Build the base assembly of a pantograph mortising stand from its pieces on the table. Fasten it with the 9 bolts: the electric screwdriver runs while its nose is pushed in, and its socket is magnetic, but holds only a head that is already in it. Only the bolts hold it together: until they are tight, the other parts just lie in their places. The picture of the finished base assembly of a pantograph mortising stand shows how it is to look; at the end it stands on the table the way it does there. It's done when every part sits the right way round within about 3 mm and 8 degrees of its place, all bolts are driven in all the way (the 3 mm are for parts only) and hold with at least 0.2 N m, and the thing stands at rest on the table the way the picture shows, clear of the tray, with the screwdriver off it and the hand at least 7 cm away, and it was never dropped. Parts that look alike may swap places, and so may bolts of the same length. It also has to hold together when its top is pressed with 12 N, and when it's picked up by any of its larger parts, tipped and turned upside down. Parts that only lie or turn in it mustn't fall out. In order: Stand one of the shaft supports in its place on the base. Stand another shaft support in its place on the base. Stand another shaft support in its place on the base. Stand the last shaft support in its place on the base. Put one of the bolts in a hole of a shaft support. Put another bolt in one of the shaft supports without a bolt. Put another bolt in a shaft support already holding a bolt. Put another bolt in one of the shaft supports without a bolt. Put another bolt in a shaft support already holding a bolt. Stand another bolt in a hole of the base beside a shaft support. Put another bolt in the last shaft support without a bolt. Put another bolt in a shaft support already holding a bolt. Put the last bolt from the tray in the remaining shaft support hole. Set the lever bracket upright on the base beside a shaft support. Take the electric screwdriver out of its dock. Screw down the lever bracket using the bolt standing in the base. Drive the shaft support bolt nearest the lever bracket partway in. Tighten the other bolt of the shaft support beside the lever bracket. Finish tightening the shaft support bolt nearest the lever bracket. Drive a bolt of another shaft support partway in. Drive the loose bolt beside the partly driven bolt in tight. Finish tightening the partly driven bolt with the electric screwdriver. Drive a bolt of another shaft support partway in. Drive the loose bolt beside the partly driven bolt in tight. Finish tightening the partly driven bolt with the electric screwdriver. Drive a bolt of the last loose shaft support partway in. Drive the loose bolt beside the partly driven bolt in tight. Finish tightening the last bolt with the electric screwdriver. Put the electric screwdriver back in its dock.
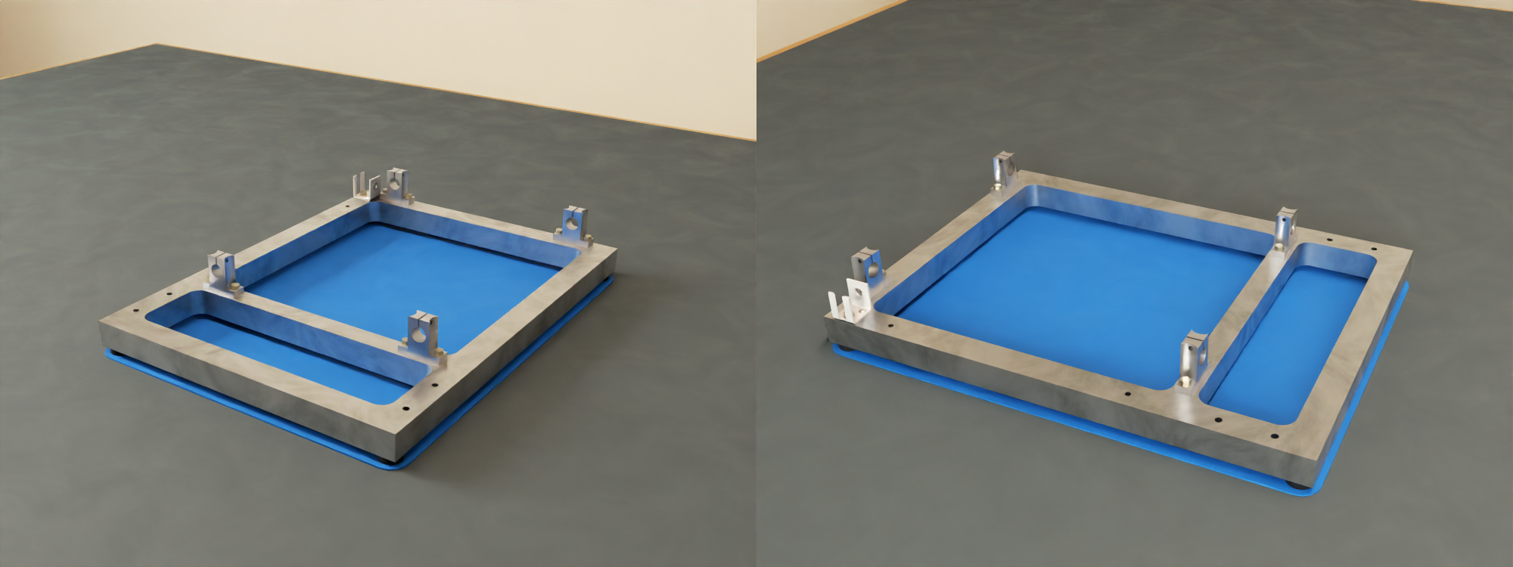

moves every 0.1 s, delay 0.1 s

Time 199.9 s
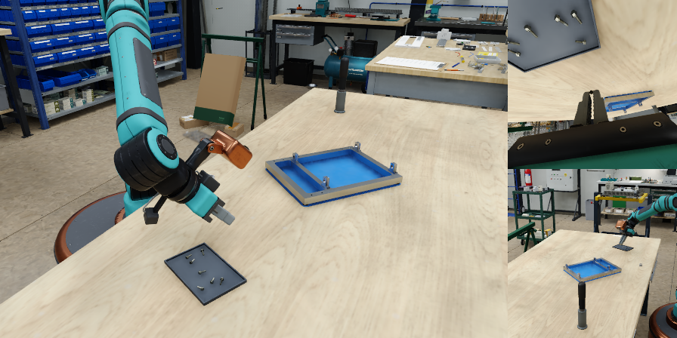C527 R487617420552577537442500582006

R540491554490482511500
R540492555490482510500
R540493554489482510500
R539494554488482509500
